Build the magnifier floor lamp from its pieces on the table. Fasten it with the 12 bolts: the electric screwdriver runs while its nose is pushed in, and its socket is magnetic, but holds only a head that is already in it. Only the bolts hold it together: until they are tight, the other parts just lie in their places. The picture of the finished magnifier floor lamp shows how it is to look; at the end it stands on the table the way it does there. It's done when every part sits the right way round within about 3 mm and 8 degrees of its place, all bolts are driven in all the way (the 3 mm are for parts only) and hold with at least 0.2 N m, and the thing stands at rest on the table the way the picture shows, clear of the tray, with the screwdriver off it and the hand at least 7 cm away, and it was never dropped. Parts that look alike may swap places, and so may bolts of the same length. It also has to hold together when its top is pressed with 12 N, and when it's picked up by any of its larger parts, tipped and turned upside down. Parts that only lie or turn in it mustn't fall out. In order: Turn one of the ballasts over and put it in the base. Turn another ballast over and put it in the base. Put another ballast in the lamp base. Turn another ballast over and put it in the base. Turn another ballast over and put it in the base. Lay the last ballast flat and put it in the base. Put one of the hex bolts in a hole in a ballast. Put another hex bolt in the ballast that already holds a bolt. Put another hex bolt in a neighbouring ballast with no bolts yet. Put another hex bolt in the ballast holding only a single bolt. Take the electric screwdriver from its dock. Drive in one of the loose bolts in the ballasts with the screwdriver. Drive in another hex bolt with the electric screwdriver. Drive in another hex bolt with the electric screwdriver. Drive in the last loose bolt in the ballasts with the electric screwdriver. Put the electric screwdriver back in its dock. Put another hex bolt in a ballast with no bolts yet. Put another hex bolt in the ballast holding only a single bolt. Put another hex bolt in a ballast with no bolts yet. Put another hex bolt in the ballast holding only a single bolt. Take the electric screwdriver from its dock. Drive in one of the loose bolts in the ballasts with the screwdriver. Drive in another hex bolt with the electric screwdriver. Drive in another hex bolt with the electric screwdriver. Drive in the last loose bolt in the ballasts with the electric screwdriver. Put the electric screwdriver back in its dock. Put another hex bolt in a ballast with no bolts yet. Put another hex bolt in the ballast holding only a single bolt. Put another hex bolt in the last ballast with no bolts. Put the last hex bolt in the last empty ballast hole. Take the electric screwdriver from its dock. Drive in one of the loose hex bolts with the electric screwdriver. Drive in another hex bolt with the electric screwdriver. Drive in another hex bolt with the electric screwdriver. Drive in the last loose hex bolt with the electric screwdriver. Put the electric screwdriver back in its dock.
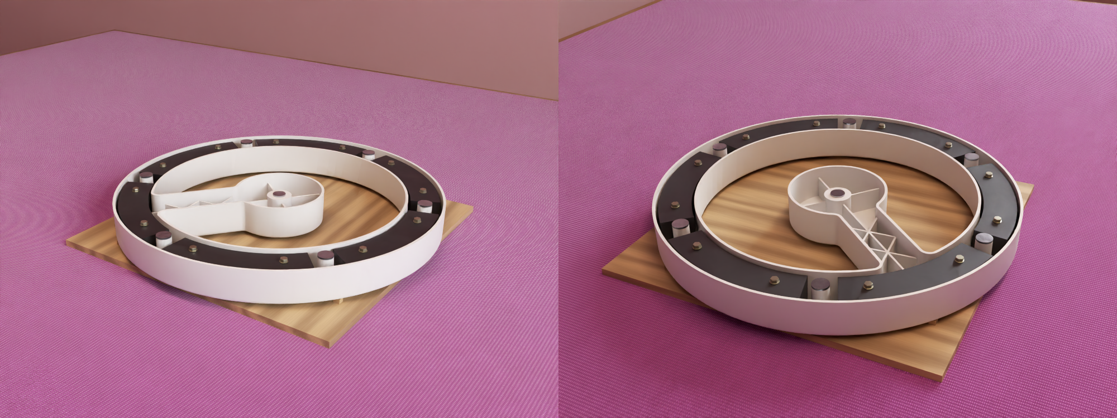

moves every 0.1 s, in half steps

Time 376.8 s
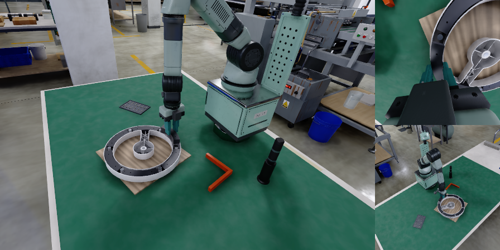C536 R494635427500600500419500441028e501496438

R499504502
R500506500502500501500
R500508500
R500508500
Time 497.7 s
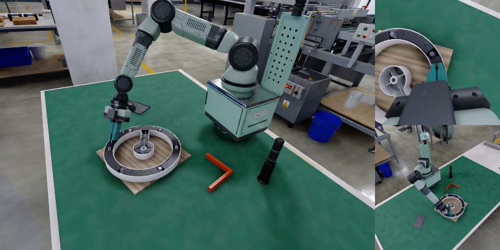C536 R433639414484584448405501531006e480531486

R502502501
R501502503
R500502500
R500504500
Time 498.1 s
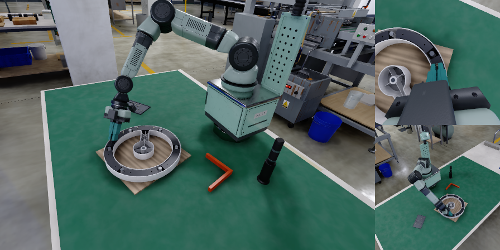C536 R433639414484584448405501531006e480531486

hold
R500502500
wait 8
R500500500500500500514
R500500500500500500505
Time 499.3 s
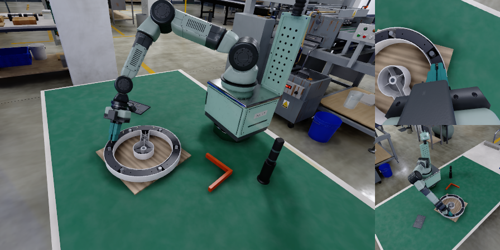C536 R433640414484584448405501531006e480531486

hold
hold
hold
hold
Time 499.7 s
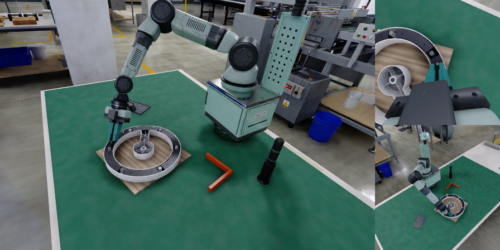C536 R433640414484584448405501531011e480531486

hold
hold
hold
hold
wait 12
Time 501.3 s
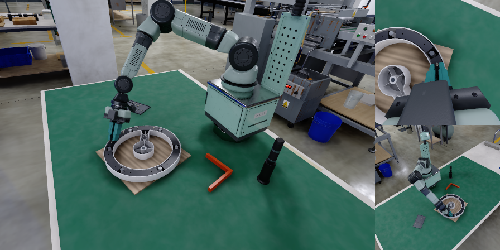C536 R433640414484584448405501531011e480531486

hold
hold
hold
hold
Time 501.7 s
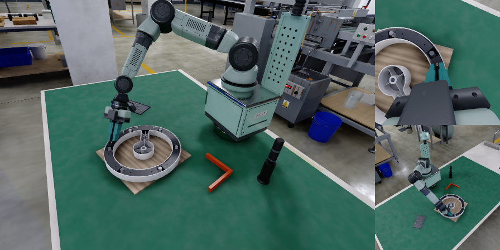C536 R433640414484584448405501531011e480531486

hold
hold
hold
hold
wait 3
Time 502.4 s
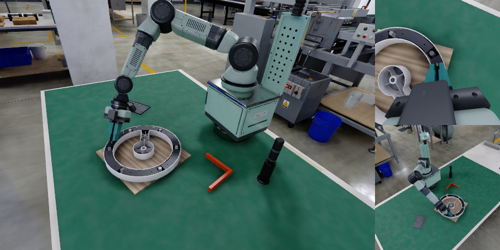C536 R433640414484584448405501531011e480531486

hold
hold
hold
hold
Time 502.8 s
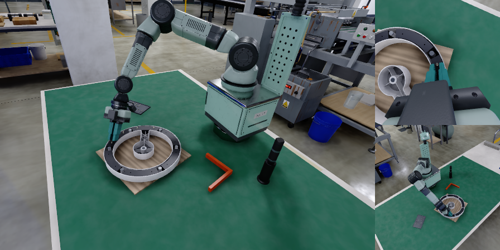C536 R433640414484584448405501531011e480531486

hold
hold
hold
hold
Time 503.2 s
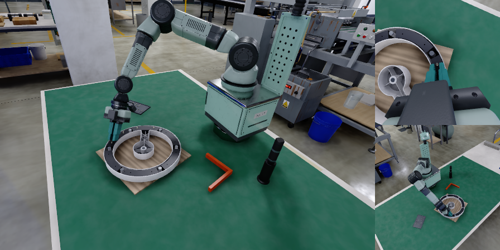C536 R433640414484584448405501531011e480531486

hold
hold
hold
hold
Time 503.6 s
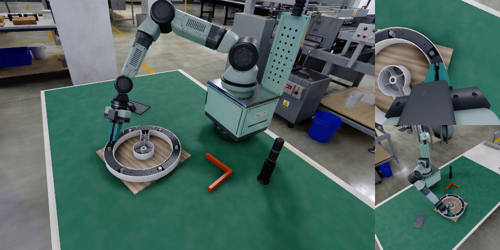C536 R433640414484584448405501531011e480531486

hold
hold
hold
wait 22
R501500498
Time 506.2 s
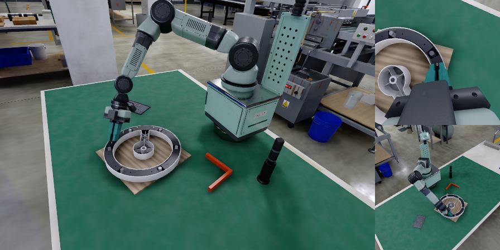C536 R433640414484584448405501531011e480531486

R501496498500500500505
R509488493
R521478484502500501500
R537472473504500499500
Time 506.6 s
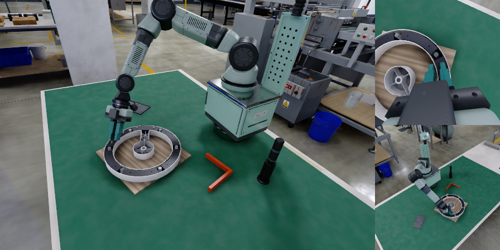C536 R436636412484585449405501531016e480528485

R554466462507502498500
R567464456508502496500
R575464451508500496504
R582466451510500497500
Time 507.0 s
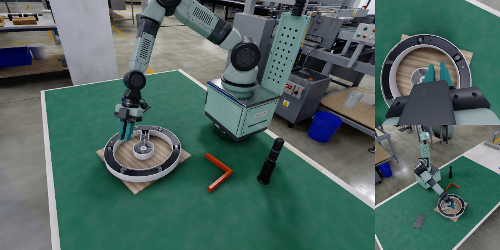C536 R450629402485588454405501532020e484513471

R583468453510502497507
R587468455508502496500
R585470458508502496503
R587468459510500497500
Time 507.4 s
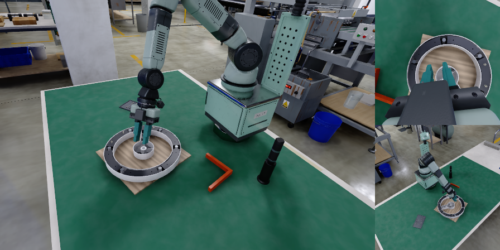C536 R469622392486591460406501533026e494499454

R588468462510500497500
R591472465510502497500
R593474468510502497505
R593472468510500495500
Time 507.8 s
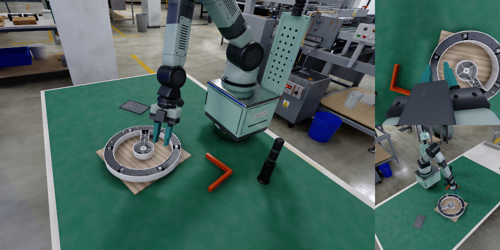C536 R488616385488593466406500534031e509488438

R593472472510500495503
R594474476510502497500
R595476477510502497503
R597476478510502497500
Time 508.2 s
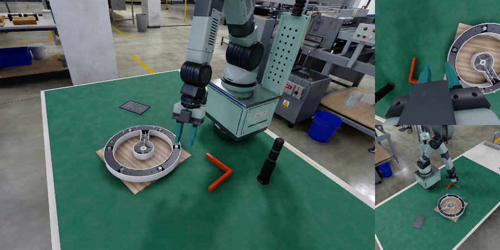C536 R508610380490596473407500536037e528481427

R600478483510502495503
R601476485510500495500
R600478489510500497503
R604478489510502497500
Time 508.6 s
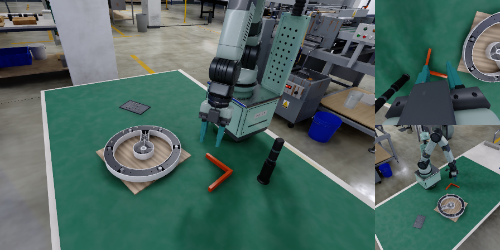C536 R530605377492598480407500537043e547476423

R603480491510502495503
R604482495510500495500
R603482497510500495503
R600484500510502495500
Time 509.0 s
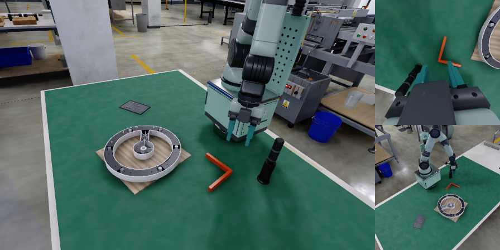C536 R552601376495599488407500538049e564474424

R601484503510502495500
R575488504508500496500
R533496501
Re488500498
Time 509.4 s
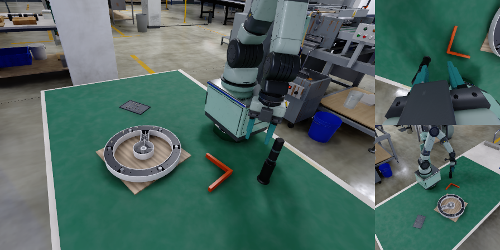C536 R565599376496600492408500538049e571473426

R518498502503500499504
R555492507505502498500e506498506
R581488510508502496504e511498506
R583490511510500497500e506500502
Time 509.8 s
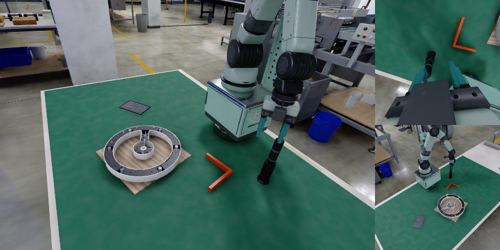C536 R577598377498600496408500539056e571472427

R562492510508500496500
R528498504e491502497
R508500501
R502500501e482502496
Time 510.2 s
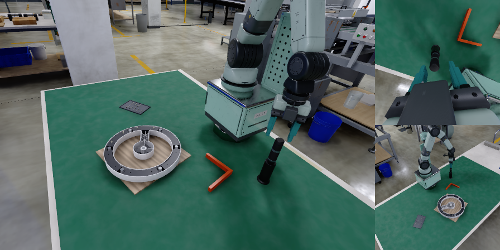C536 R583597378499600498408500539056e571473426

R512498502503500499500
R518498502
R514500503
hold
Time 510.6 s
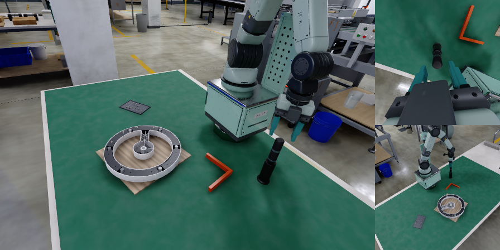C536 R585597379500600500408500539056e570473426

hold
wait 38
R500504500
R502510501
R502522501
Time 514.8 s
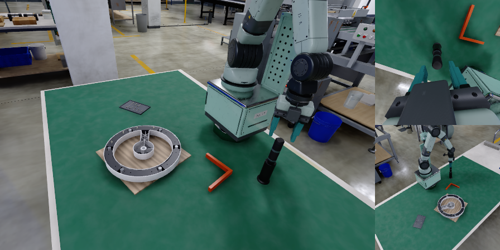C536 R585598379500600500408500539056e570473425

R502536501
R502550501
R500560500
R498562499
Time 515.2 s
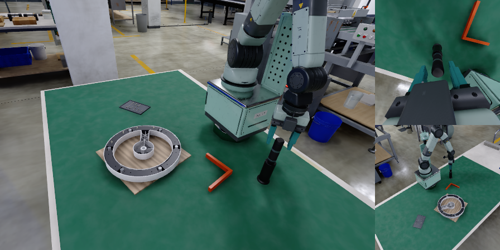C536 R586608379500600500408500539056e572478416

R500562500
R500554500
R500544500
R500528500
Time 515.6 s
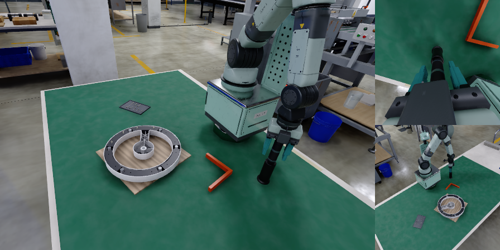C536 R586620379500600500408500539056e575485407

R500514500
R500504500
hold
R500500500500500500460
R500500500500500500460
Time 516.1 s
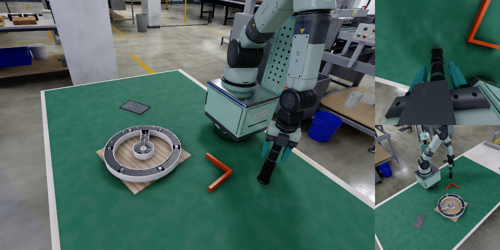C536 R586622379500600500408500539056e576486405

R500500500500500500460
hold
R500500500500500500460
hold
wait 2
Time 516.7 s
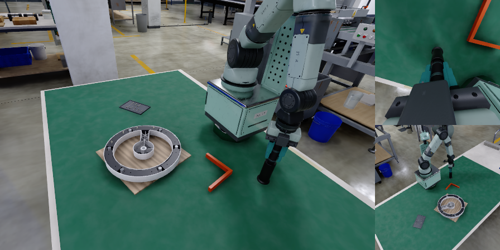C536 R586622379500600500408500539029e576486405

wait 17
R500500500
R500492500
R500484500
R501466498
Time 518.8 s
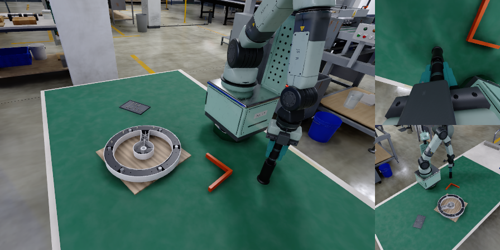C536 R586619379500600500408500539029e576485406

R500448500
R500430500
R498422499
R487422500
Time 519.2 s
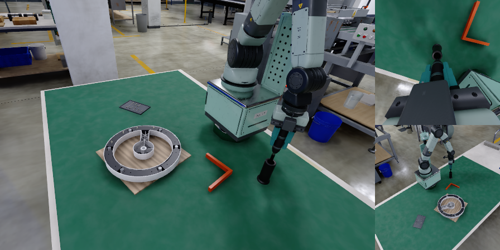C536 R585604379500600500408500539029e572477418

R472432501
R449448501
R423464500
R413476505
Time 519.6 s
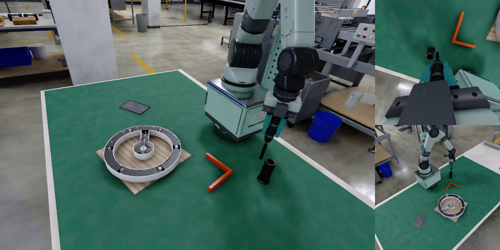C536 R573594379500600500408500539029e566472428

R403486510
R397492514
R398494516
R396494518
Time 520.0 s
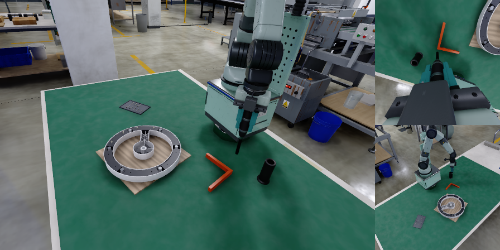C536 R551593383500600500408500539029e558470433

R400496519
R398500523
R398500529
R399502534
